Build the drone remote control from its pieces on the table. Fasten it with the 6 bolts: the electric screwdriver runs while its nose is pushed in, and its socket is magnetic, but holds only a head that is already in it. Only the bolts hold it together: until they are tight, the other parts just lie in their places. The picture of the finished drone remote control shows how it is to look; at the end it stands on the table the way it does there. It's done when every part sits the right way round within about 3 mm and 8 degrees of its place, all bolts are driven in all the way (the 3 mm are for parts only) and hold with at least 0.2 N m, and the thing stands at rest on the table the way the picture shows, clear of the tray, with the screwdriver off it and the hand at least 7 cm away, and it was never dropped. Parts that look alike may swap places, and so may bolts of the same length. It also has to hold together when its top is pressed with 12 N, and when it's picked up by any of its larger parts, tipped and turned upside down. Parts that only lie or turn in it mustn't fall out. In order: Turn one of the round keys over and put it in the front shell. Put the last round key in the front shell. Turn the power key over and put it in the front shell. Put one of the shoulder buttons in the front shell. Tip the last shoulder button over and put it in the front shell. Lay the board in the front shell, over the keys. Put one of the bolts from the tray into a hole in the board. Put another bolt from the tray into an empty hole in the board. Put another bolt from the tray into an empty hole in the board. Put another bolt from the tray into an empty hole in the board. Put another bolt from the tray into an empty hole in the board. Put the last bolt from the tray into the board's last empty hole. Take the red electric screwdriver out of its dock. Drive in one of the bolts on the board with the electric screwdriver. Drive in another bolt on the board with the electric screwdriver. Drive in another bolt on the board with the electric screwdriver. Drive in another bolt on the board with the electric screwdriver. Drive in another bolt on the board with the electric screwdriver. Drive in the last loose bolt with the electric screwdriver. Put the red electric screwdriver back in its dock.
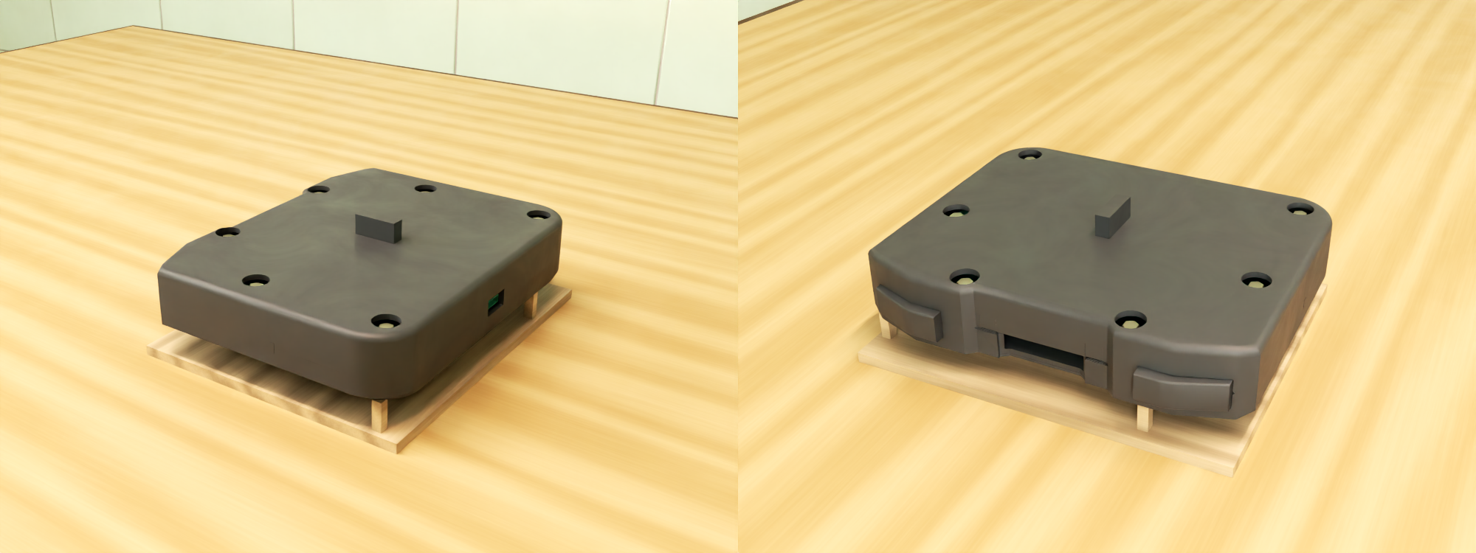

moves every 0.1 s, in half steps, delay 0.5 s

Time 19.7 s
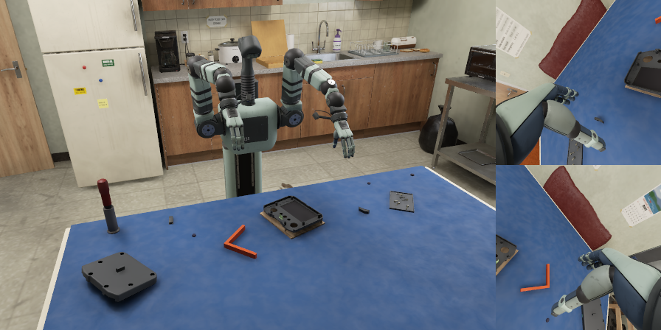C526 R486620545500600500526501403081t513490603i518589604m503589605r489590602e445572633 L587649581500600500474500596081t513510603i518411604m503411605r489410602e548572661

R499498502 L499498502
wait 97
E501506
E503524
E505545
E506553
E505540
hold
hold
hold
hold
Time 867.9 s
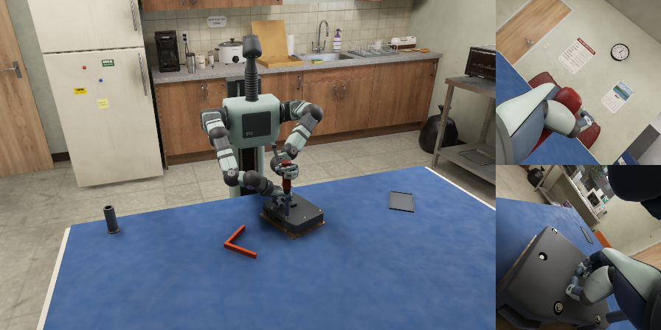C526 R529696557523597506594476525000t515530591i516549592m505537562r492534555e465637600 L524643527450477417414513549000t517477603i517471599m505462569r491465565e565625628

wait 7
Lt502480494
hold
hold
hold
Li505520484
hold
hold
Li505521483
Lt500480494
hold
hold
Lt501480494
L500498504
L500502504500498498500
L500504504i505522482
L500502504
L500502504
L500502502
L500502502
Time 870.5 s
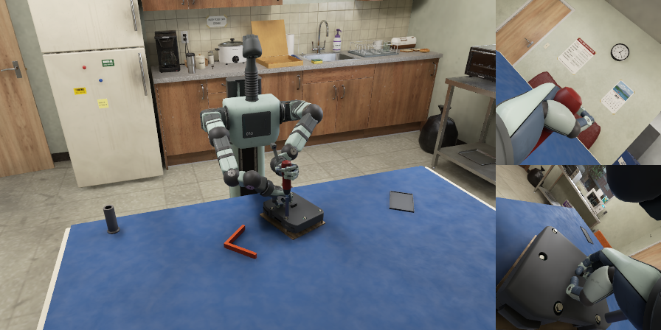C526 R529696557523597506594476525000t515530591i516549592m505537562r492534555e465637600 L523643527450477417414513549000t517477603i516470599m505462569r491466565e565625628

L500502504
L502502504
L502502504
L502502504
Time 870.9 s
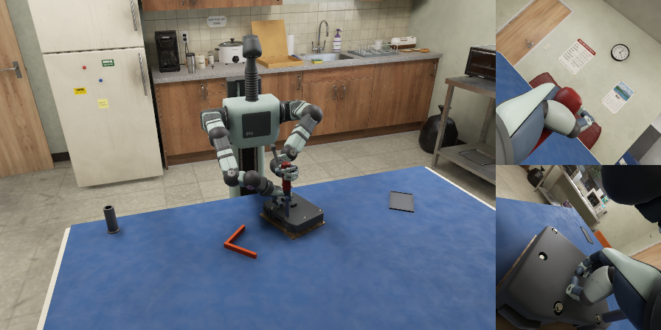C526 R529696557523597506594476525000t515530591i516549592m505537562r492534555e465637600 L523645527450477416413514548000t517477603i516470600m505462569r491466565e564626628

L500504502
L500496502
hold
hold
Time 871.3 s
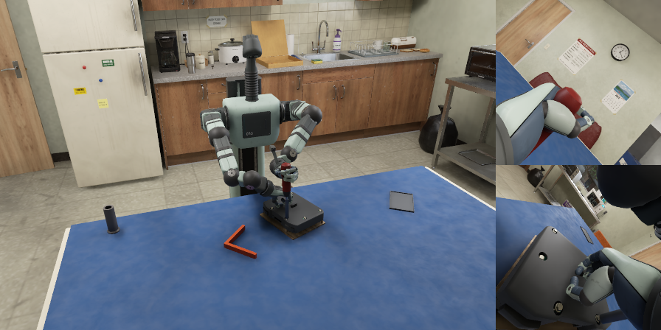C526 R529696557523597506594476525000t515530591i516549592m505537562r492534555e465637600 L523646527450477416413514548000t517477603i516470600m505462569r491466565e564627627

L502496504
hold
hold
hold
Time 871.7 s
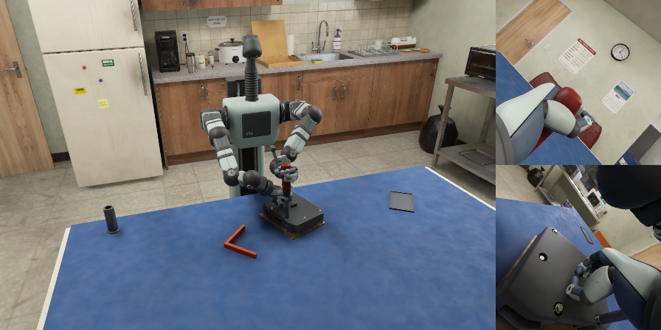C526 R529696557523597506594476525000t515530591i516549592m505537562r492534555e465637600 L523646527450477416413514548000t517477603i517470599m505462569r491466565e564627627

hold
hold
hold
hold
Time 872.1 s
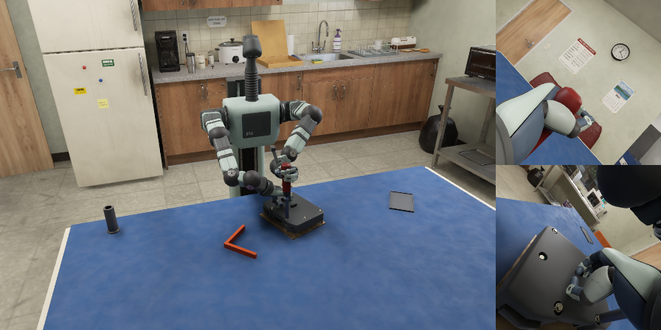C526 R529696557523597506594476525000t515530591i516549592m505537562r492534555e465637600 L523646527450477416413514548000t517477603i517471599m505462569r491466565e564626627

hold
hold
hold
hold
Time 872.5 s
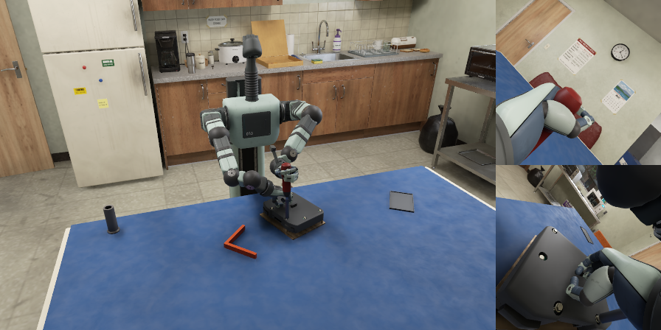C526 R529696557523597506594476525000t515530591i516549592m505537562r492534555e465637600 L523646527450477416413514548000t517477603i517471599m505462569r491466565e564626627

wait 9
L500500502
L500504502
L500510504
L502512504
L502510502
hold
L500508502
R500498504 L502510504
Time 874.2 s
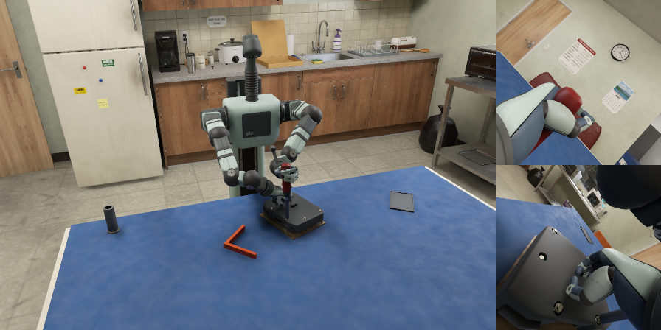C526 R529696557523597506594476525000t515530591i516549592m505537562r492534555e465637600 L523646527450477416413514548000t517477603i517471599m505462569r491466565e564627627

hold
L504508502
L504508500500500498500t499480494
hold
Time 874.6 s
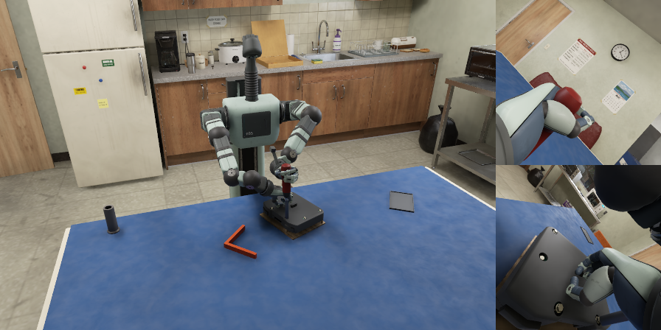C526 R529696557523597506594476525000t515530591i516549592m505537562r492534555e465637600 L523646527450477416413514548000t517477603i517471599m505462569r491466566e564627627

hold
hold
L502506504
L502508502
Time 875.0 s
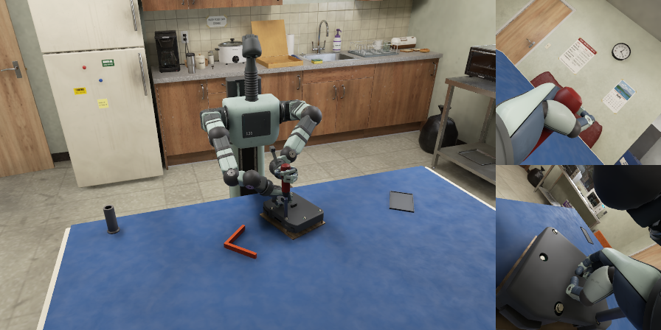C526 R529696558523597506594476525000t515530591i516549592m505537562r492534555e465638600 L523647528451477416413513548000t518478603i517471599m505462569r491466565e564627627

hold
L502508502t499480494
hold
L502508502
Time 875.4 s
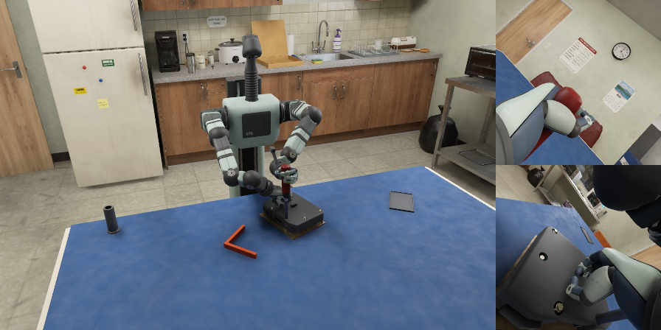C526 R529696557523597506594476525000t515530591i516549592m505537562r492534555e465637600 L523647527450478416413513548000t518478603i517471599m505462569r491466565e564628627

L502508502
hold
L502508502
hold
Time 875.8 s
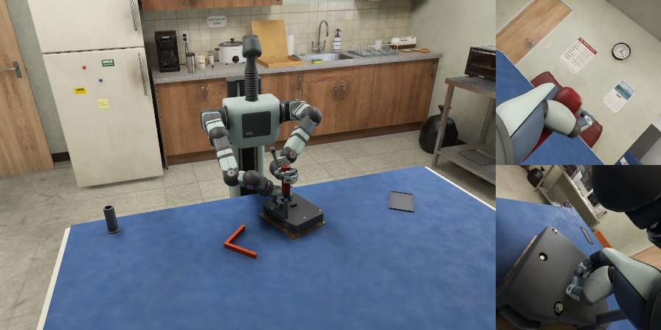C526 R529696557523597506594476525000t515530591i516549592m505537562r492534555e465637600 L523647527450477416413513548000t518478603i517471599m505462569r491466565e564628627

L502508502
hold
L502508504
hold
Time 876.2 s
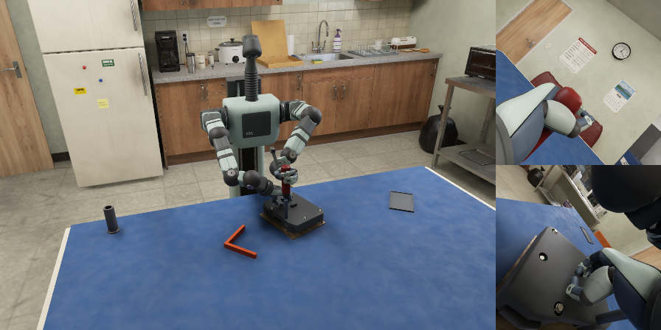C526 R529696557523597506594476525000t515530591i516549592m505537562r492534555e465638600 L523648527450478416413513548000t518478603i517471599m505462569r491466565e564628627

L502508502
hold
L502508502
Li505521483
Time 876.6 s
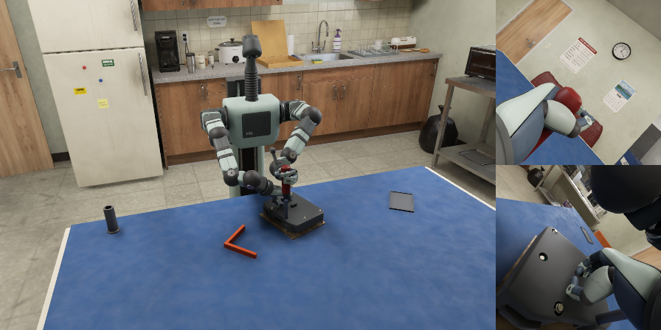C526 R529696557523597506594476525000t515530591i516549592m505537562r492534555e465638600 L523648527450478416413513548000t518478603i517471599m505462569r491466565e564628627

hold
L502508502
Li505523481
Li506523480
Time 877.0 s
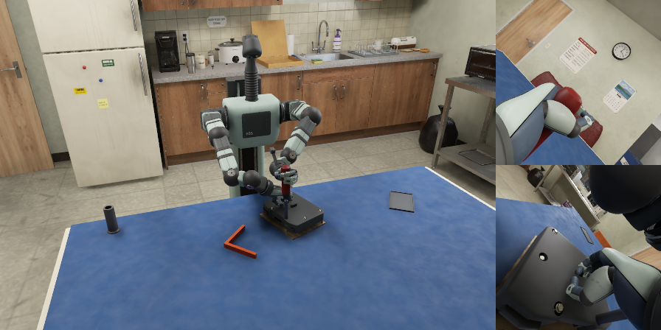C526 R529696557523597506594476525000t515530591i516549592m505537562r492534555e465638600 L523648527450478416413513548000t517478603i517471599m505462569r491466565e563628627

L504508502
hold
L502508504i505522481
Li505522482
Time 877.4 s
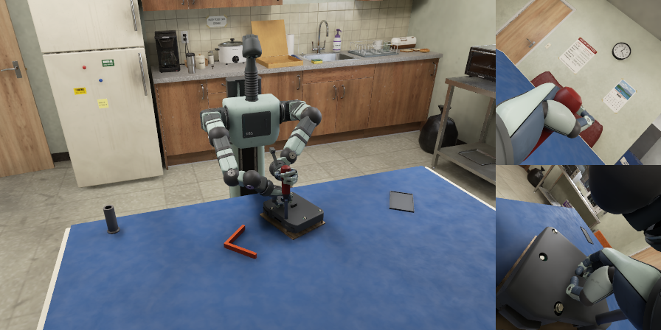C526 R529696557523597506594476525000t515530591i516549592m505537562r492534555e465638600 L523648527450478416413513548000t517477602i516470600m505462569r491466565e563628627

L502508502
hold
Li506524480
L502508502
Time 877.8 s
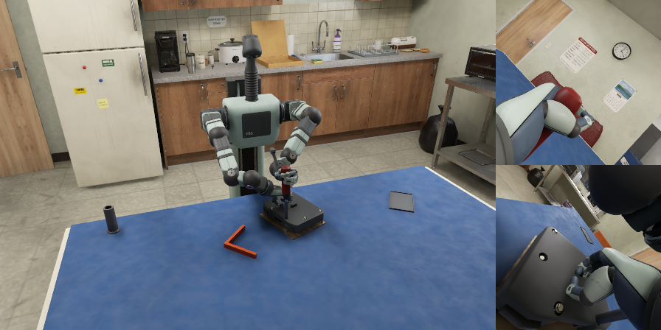C526 R529696557523597506594476525000t515530591i516549592m505537562r492534555e465638600 L523649527450478416413513548000t517477603i517471599m505462569r491466565e563628627

hold
hold
L502508504
Lt499481495
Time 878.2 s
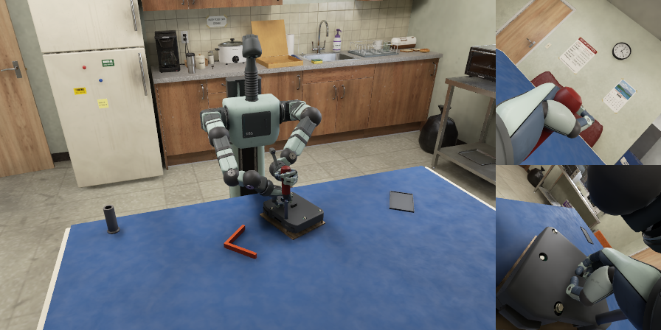C526 R529696557523597506594476525000t515530591i516549592m505537562r492534555e465638600 L523649527450478416413513548000t517477602i516470600m505462569r491466565e563628627

L504508502
hold
hold
Lt499480494
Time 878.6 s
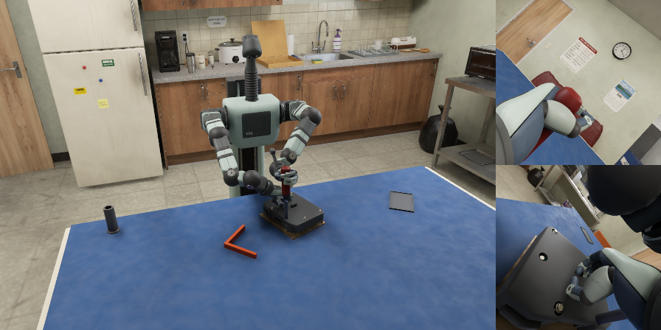C526 R529696557523597506594476525000t515530591i516549592m505537562r492534555e465638600 L523649527451478416413513548000t517477602i516470600m505462569r491466565e563629627

L502508502
hold
hold
hold
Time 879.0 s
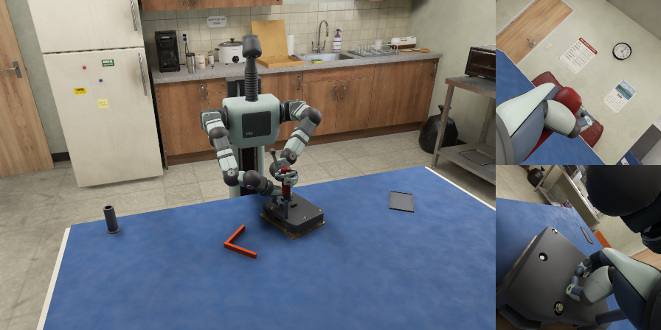C526 R529696557523597506594476525000t515530591i516549592m505537562r492534555e465638600 L523649527451477416413513547000t517478603i517471599m505462569r491466565e563629627

L502510502
hold
hold
hold
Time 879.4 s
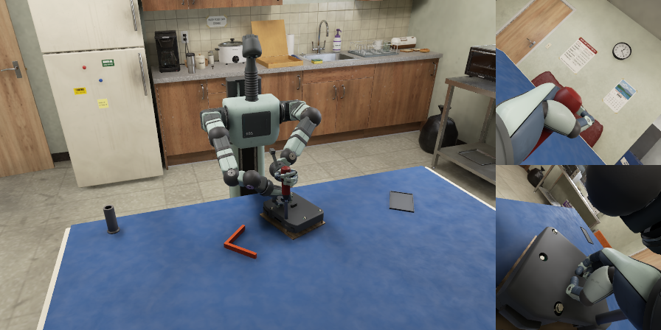C526 R529696557523597506594476525000t515530591i516549592m505537562r492534555e465638600 L523649527451478416413513548000t517478603i517471599m505462569r491466565e563629627

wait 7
R500502504 Li505522481
hold
R502502504
R502504504
hold
R500502502
R500504502
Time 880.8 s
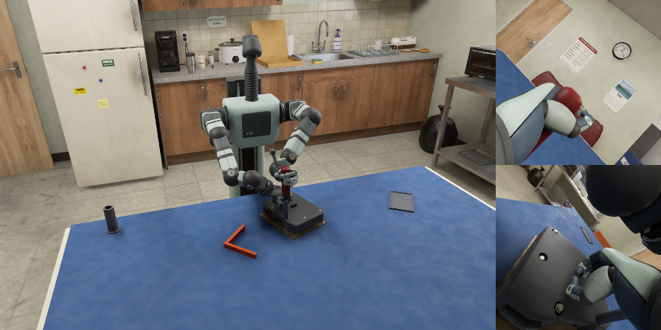C526 R529696558523597506594476525000t515530591i516549592m505537562r492534555e465638600 L523649527451478416413513548000t517478603i517471599m505462569r491466565e563629627

R500504504
R500504504
hold
hold
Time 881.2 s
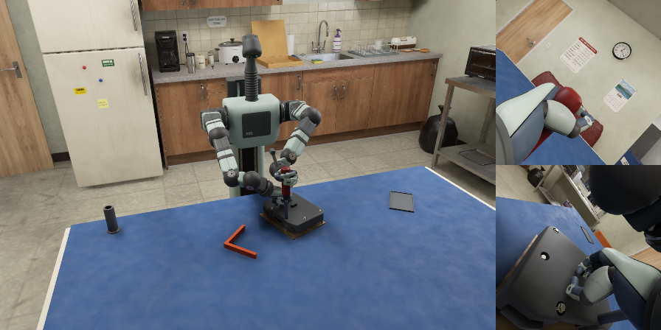C526 R529697558523597506594476525000t515530591i516549592m505537562r492534555e465638600 L523649527451478416413513548000t517478603i517471599m505462569r491466565e563629627

hold
Rt500499500
hold
hold
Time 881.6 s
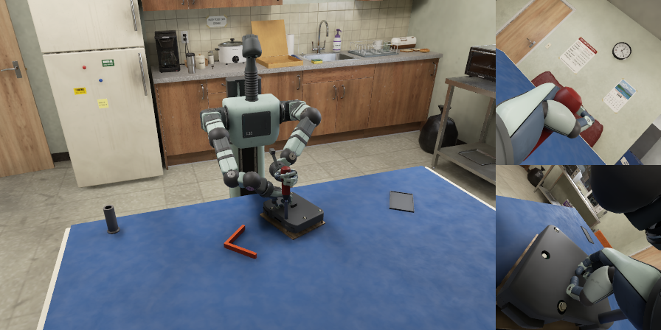C526 R529698557523597506594476525000t515530591i516549592m505537562r492534555e465639600 L523649527451478416413513548000t517478603i517471599m505462569r491466565e563629627

R502504504
hold
Rt499499501
hold
hold
hold
L502510502
hold
hold
hold
hold
hold
hold
hold
hold
Li505522482
hold
hold
Lt498481495i506524479
L504510502
hold
hold
Lt499480494
Li505522481
hold
hold
hold
hold
hold
hold
hold
hold
hold
hold
hold
hold
Rt499499501
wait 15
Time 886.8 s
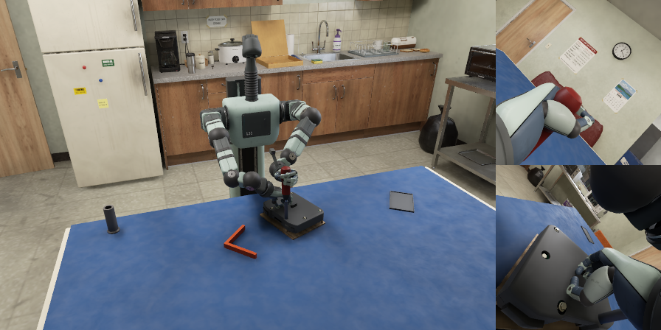C526 R529698557523597506594477525000t514530590i516549592m505537562r492534555e465639600 L523649527451477416413513548000t517478603i517471599m505462569r491466565e563629627

hold
hold
hold
Li505522482
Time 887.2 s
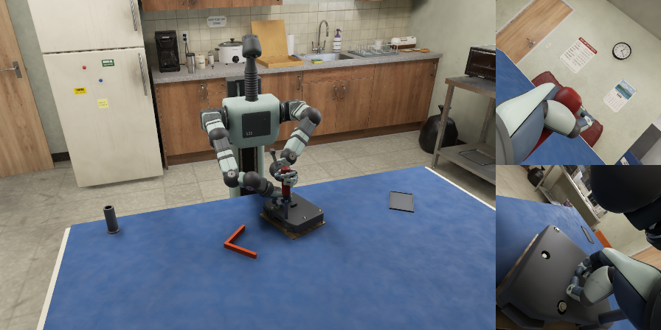C526 R529698557523597506594477525000t514530590i516549592m505537562r492534555e465639600 L523649527451477416413513548000t517478603i517471599m505462569r491466565e563629627

hold
hold
Li506524479
Lt499481495
Rt500498501
hold
hold
Li505522481
hold
hold
hold
hold
R500504504
hold
hold
hold
hold
hold
hold
Rt499499501
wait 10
Rt500498501
hold
hold
Li505521482
hold
hold
hold
hold
hold
hold
hold
hold
L502506502
L502494502
L502484502t500480494
L502476502i505522482
L506464503
Rt499499501 L512456501t499475492i504515488
R499502508 L524466496496502502500t498476493
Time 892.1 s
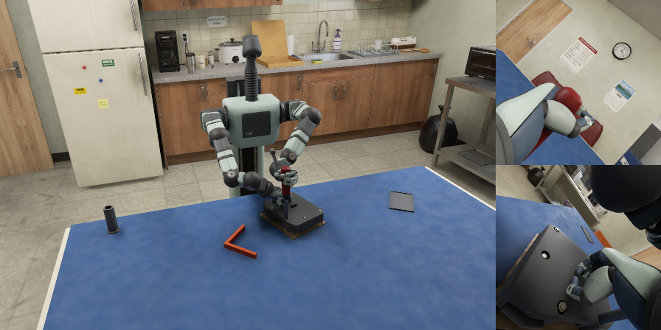C526 R529698557523597506594477525000t515530591i516549592m505537562r492534555e465639600 L523649527450478416413513548000t517478603i517471599m505462569r491466565e563629627

L553482489i504518485
L567494495t497478494
R501502506t501499501 L555494517
L530496545
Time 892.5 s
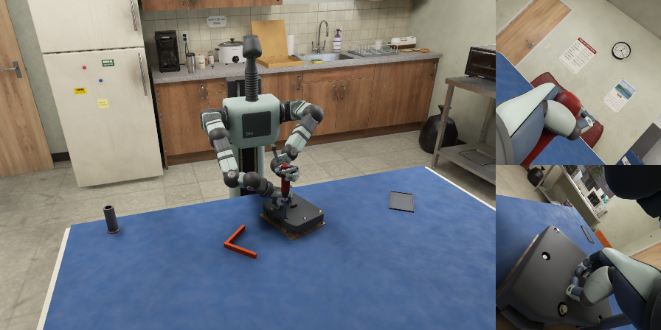C526 R529698557523597506594477525001t514529590i516549592m505537562r492534555e465638600 L524644527450479416413514548001t519479602i517473598m504460571r491463568e565626628

L509498567
L500498580500500500500
L496496586
L495496588
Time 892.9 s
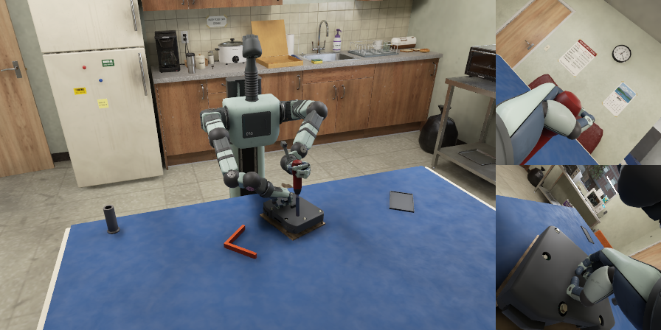C526 R529698557523597506594477525000t514530590i516549592m505537562r492534555e465638600 L535641526450477417413514548000t519478601i517472599m504460571r491463567e570623630

L494498586
L492498586
L490500585
L492500580
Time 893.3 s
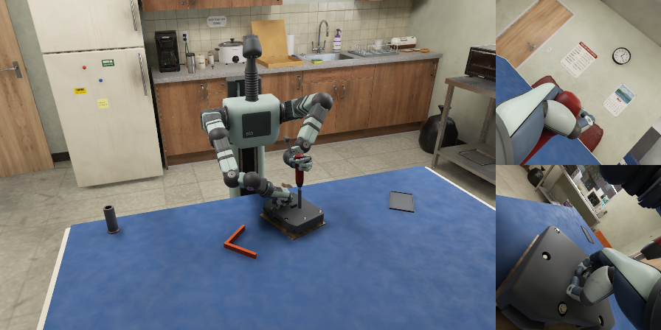C526 R529698557523597506594477525000t514530590i516549592m505537562r492534555e465638600 L537641541450477417414514548000t519478601i517472599m504460571r491463567e576615634

L493500568
L495502552
L497510528
R500504504 L497514510
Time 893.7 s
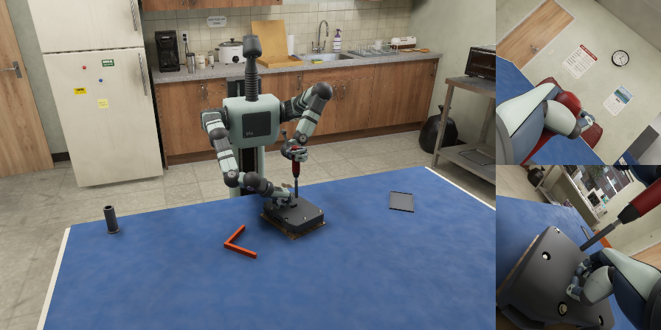C526 R529698557523597506594477525000t514530590i516549592m505537562r492534555e465639600 L536641560450477417414514548000t519478601i517472598m504460571r491463567e576605640

hold
L500502502
hold
R499502506t500498501
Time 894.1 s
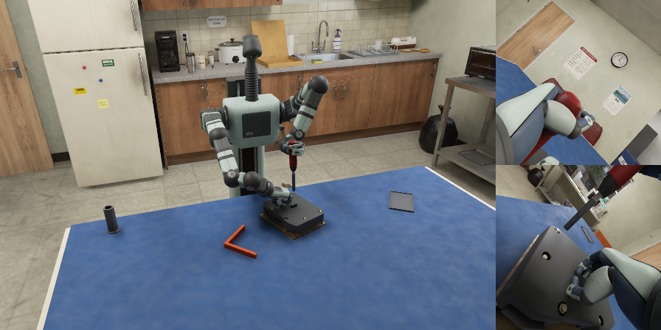C526 R529698557523597506594477525000t514530590i516549592m505537562r492534555e465639600 L535642572450477417414514548000t519478601i517472598m504460571r491463567e572598643

hold
hold
Rt500498501 Li504518486
hold
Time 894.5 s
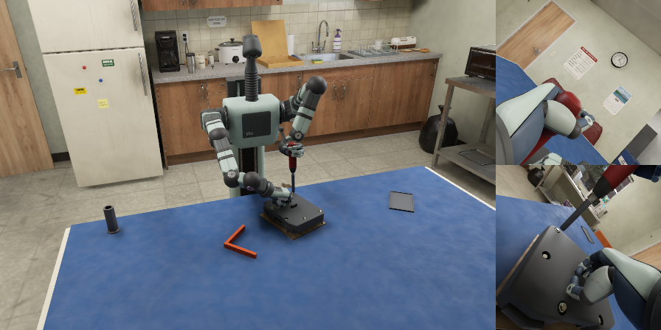C526 R529698557523597506594477525000t515531590i516549592m505537562r492534555e465639600 L535643573450477417414514548000t519478601i517472598m504460571r491463567e570598642

hold
Lt498479494i505520483
hold
hold
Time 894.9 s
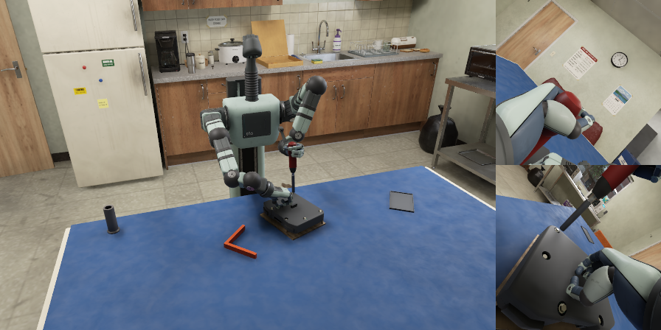C526 R529698557523597506594477525000t515530590i516549592m505537562r492534555e465639600 L535644573450477417414514548000t519478602i517472598m504460571r491463567e570598642

Li504518485
hold
hold
hold
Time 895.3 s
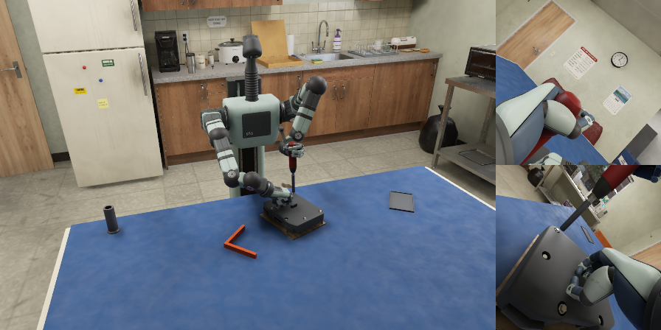C526 R529698557523597506594477525000t515530590i516549592m505537562r492534555e465639600 L535644573450477417414514548000t519477601i517472599m504460571r491463567e570598642

hold
Rt499497501
hold
hold
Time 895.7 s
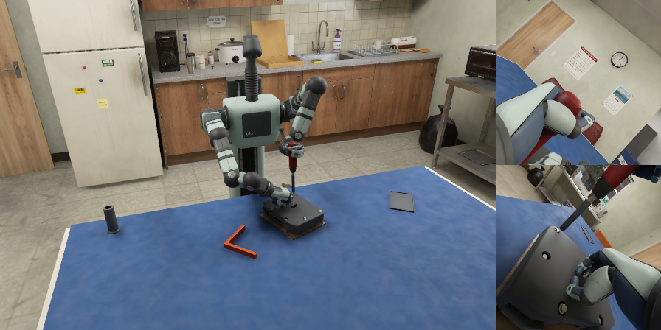C526 R529698557523597506594477525000t515530590i516549592m505537562r492534555e465639600 L535644573450477417414514548000t519478602i517472598m504460571r491463567e570598642

hold
hold
hold
hold
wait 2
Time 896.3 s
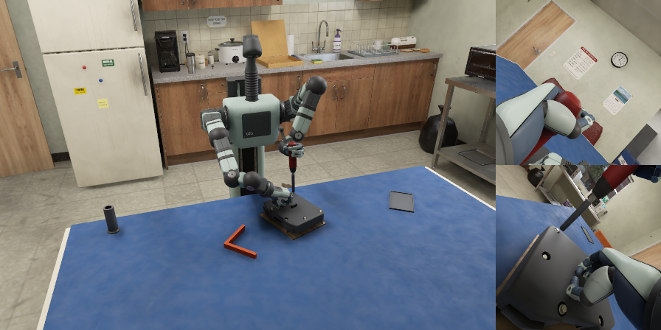C526 R529698557523597506594477525000t515530591i516549592m505537562r492534555e465639600 L535644573450477417414514548000t519478601i517472598m504460571r491463567e570598642

hold
Rt500498502
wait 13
Rt499498501
hold
hold
hold
hold
hold
hold
Lt497478494
Rt500497501
hold
hold
hold
hold
hold
hold
hold
hold
